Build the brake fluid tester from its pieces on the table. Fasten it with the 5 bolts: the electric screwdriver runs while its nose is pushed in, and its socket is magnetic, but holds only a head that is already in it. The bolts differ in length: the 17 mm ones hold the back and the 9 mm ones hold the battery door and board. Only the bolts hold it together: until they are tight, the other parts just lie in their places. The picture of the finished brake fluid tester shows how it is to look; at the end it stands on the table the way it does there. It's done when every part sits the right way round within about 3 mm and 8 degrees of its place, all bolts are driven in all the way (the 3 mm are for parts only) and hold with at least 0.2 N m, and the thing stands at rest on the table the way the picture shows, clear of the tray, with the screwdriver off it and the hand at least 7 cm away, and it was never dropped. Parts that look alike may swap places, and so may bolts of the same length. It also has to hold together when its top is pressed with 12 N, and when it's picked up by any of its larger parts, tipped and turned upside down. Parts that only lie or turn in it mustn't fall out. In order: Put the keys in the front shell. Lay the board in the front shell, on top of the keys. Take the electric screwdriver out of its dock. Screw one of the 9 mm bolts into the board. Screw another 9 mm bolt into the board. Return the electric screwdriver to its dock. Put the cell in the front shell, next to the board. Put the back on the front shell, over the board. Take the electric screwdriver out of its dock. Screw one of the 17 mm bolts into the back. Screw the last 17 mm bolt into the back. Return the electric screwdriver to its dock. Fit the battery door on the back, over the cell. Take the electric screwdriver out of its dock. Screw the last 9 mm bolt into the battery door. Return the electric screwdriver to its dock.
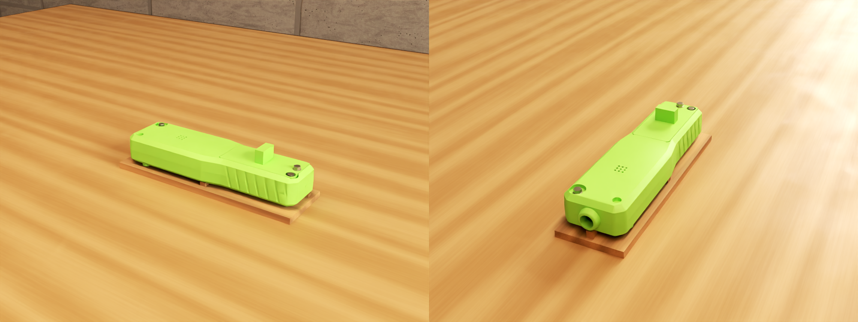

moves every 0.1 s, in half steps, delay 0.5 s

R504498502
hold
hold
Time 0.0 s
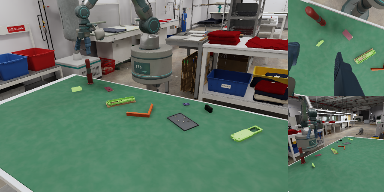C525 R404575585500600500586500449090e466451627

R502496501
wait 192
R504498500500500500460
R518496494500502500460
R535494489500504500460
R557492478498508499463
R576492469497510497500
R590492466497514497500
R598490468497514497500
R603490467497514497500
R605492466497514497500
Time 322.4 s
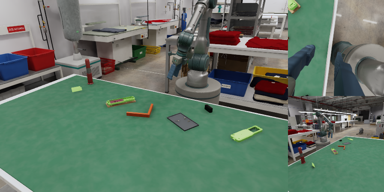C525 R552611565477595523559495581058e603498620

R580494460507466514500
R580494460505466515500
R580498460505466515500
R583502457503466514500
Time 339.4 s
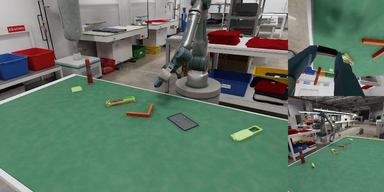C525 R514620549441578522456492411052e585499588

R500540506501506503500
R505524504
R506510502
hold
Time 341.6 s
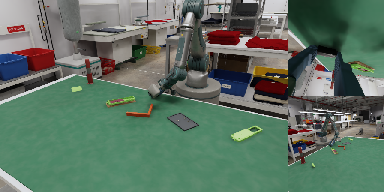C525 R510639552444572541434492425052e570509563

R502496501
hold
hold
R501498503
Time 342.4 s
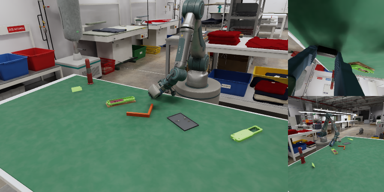C525 R510640552444572541434492425052e569509563

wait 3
R502498501500500500514
R499496502500500500508
R499492502
R498486499
R499484497
R501486498
R500488500498500499500
R497490501495500496500
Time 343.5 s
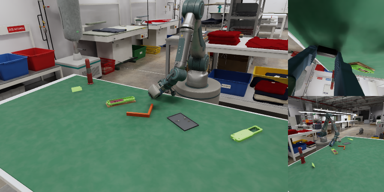C525 R509640552444572541434492425067e569509563

R494492504491500490500
R491494505486502481500
R489492506482502475500
R484490506479502474500
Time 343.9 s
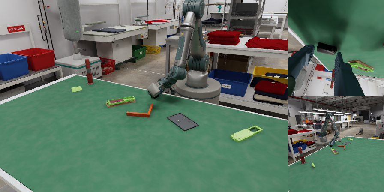C525 R509637552444572541434492425060e571508565

R484488506477502473500
R482488506476502470500
R482488506476502470500
R482490507475502472500
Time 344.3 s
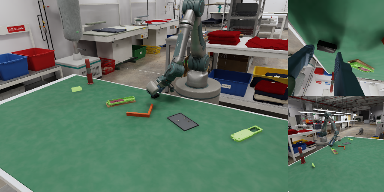C525 R508636552452580536433493426060e570505572

R484490508475502472500
R484490506476502475500
R488490503477502477500
R491490501482500481500
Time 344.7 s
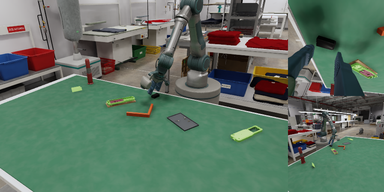C525 R504634553470592523431495428060e569503582

R493492501487500486500
R497494501491500490500
R500496500494500493500
hold
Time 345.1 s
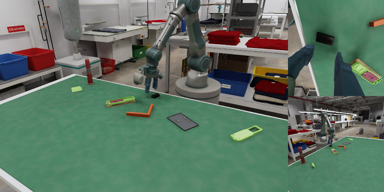C525 R500633555488599507429496430060e566503587

hold
hold
hold
hold
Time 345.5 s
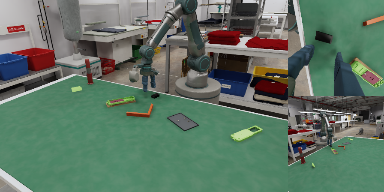C525 R499632555497600498428497430060e563503588

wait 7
R504498500
R514500497
R526504494
R541508491499502502500
R546512489
R541516489
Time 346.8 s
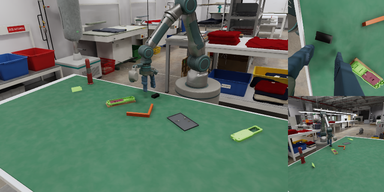C525 R499632555498600498428497430060e563503588

R530520491
R515518495
R507512499
R502502501500500500500
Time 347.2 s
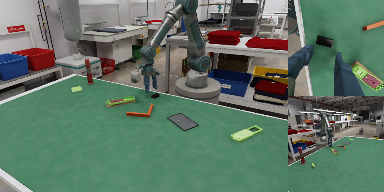C525 R504633553498600498428497431060e566502588

R502498501
hold
hold
hold
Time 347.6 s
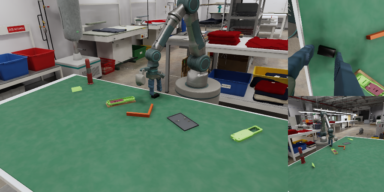C525 R509637552498600498428497431060e566503587

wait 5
R502498501
R502500501
R501508503
R499516502
R499518502
R500516500
R502508501
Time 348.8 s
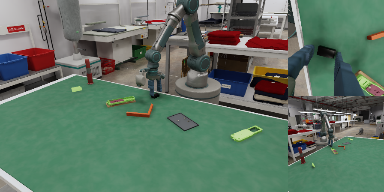C525 R509638552498600498428497431060e565503586

hold
R503498503
R505498504500500500483
hold
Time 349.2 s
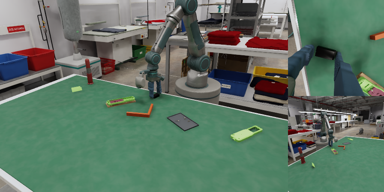C525 R509642552498600498428497431060e563504585

hold
hold
hold
R502490501
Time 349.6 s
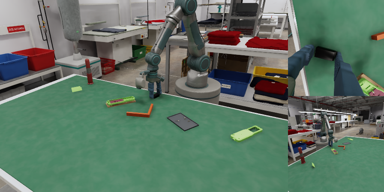C525 R509642552498600498428497431060e562504585

R502480501
R502464501
R502456501
R502460501
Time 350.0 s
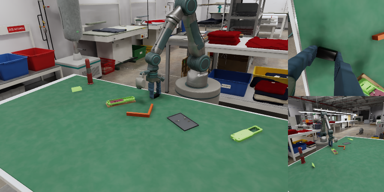C525 R509642552498600498428497431052e562504585

R502472501
hold
R502492501
hold
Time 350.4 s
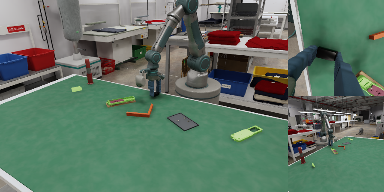C525 R509637552498600498428497431052e566502587

hold
hold
hold
hold
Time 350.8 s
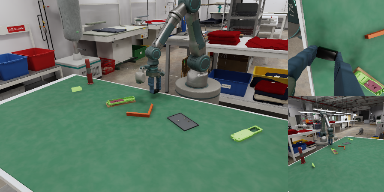C525 R509634552498600498428497431052e568502588

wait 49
R498498499
R489496495500504500500
R471496492500508500500
R448496489500514500500
R428498485500516500500
R413498479500520500500
R407496474500522500500
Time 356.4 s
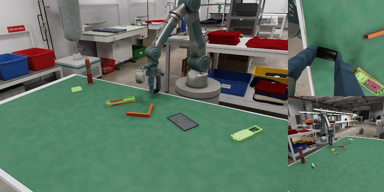C525 R508633552498600498427497432052e568502588

R408496472499522502500
R411496473499522502500
R416496478499520502500
R423496481499518502500
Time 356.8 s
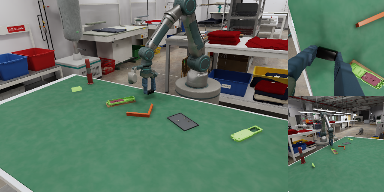C525 R495633549498600498420497440052e558506584

R441496486499514502500
R457498488499512502500
R472498495499508502500
R484498497
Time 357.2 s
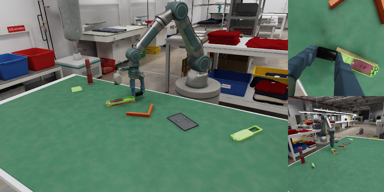C525 R476633543498600498411498454052e546513580

R494496500
hold
hold
hold
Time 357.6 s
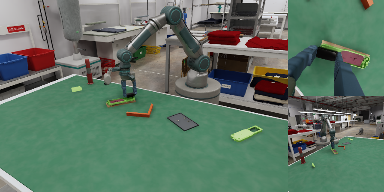C525 R465634541498600498408497461052e539518577

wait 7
R502496501500502500500
hold
hold
hold
R500500500
R497504501502500501500
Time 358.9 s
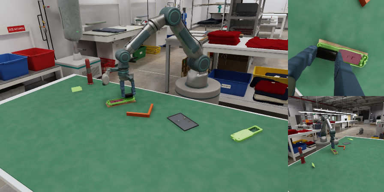C525 R464634541497600498408497462052e539518577

R497506501
R498506499
R501506498
R503506499
R504504502
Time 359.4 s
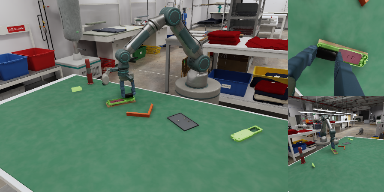C525 R464634541497600498407497462052e538519577

R503502503
R503500503
R504500502
hold
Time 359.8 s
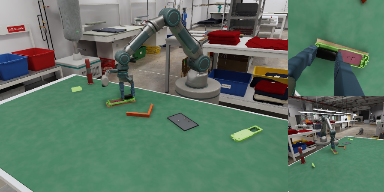C525 R463637540497600499407497462052e537520576

R503498499
R502498501
R502500501
hold
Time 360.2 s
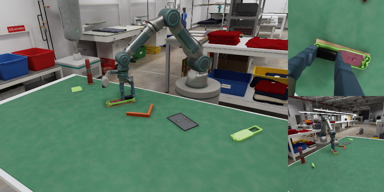C525 R463638541497600499407497462052e537520576

hold
R504498500
hold
R502498501
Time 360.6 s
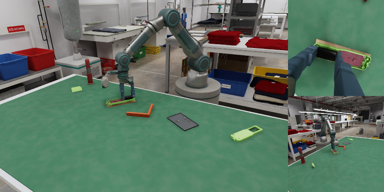C525 R463638541497600499407497462052e537520576

R502496501
hold
hold
hold
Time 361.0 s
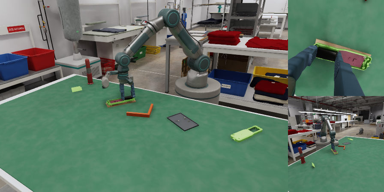C525 R464639540497600499407497462052e537521576

R502496501
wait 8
R502496501500500500514
R502498501500500500504
hold
R501498498
R503496499
R502488501
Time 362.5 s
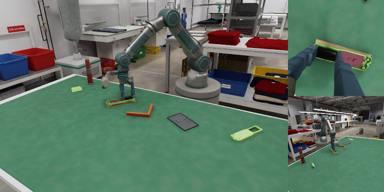C525 R464639540497600499407497462052e537521576

R502474501
R502460501
R500454500
R502458501
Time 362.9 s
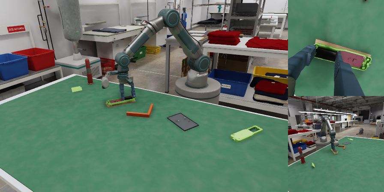C525 R463639540497600499407497462056e536521576

R502470501
R502482501
R502490501
R502496501
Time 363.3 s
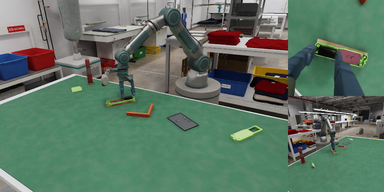C525 R463632540497600499407497462056e539519577

hold
hold
hold
hold
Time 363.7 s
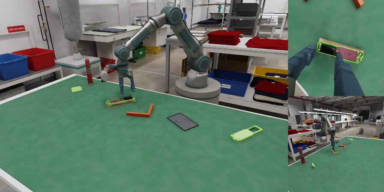C525 R463628540497600499407497462056e540518578

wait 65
R502496501500500500495
R510498496500498500500
R523498488499494502500
R544498477499488502500
R565496464499484502500
R580494454500478500500
R587494448500476500500
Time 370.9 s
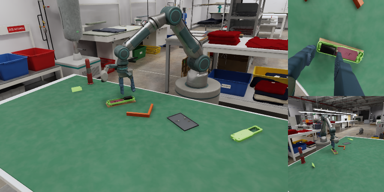C525 R464629540497600499408497462055e540517578

R592494447500474500500
R593494448497474501500
R597494450498474499500
R600494449498474499500
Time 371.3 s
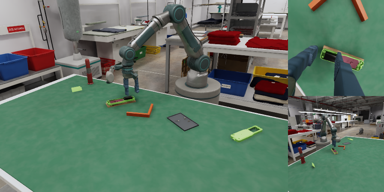C525 R475628533496600498412496452051e547514576

R598496448498474499500
R595496449498474499500
R591498449498474499500
R592498447498474499500
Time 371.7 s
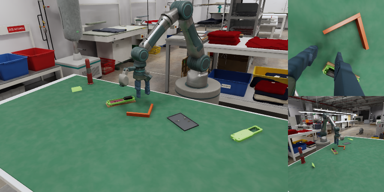C525 R493628523496600497422495437051e557509574

R593496450498474499500
R593494450498472499500
R593496450498472499500
R593498450498474499500
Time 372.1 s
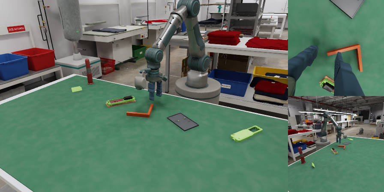C525 R512628512496600496436494424051e566507572

R593498450498474499500
R592498452498474499500
R592496452499474497500
R594496453499474497500
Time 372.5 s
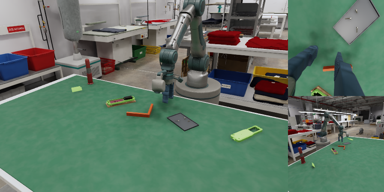C525 R531627502496600495451494413051e574505570

R595494451498474499500
R591494449496474498500
R590494447496474498500
R592494446499474497500
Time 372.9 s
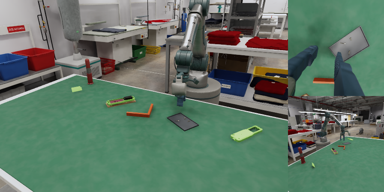C525 R550627491497600494468493405051e580506566

R595494449499474497500
R596496452498474499500
R596494453496474498500
R595492449496474498500
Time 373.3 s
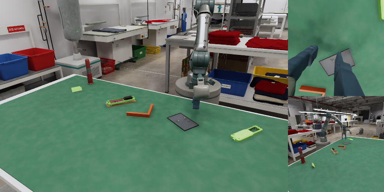C525 R568627481498600492486492401051e586507562

R593492448497474497500
R595494449499474497500
R593498448499474497500
R592500447498474499500
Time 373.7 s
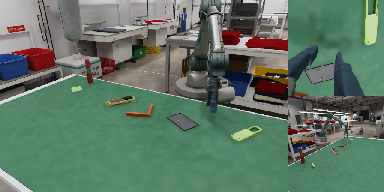C525 R588626471499600492505492400051e593509556

R587500452496474498500
R583498457497476497500
R571496465499478497500
R556498471498482499500
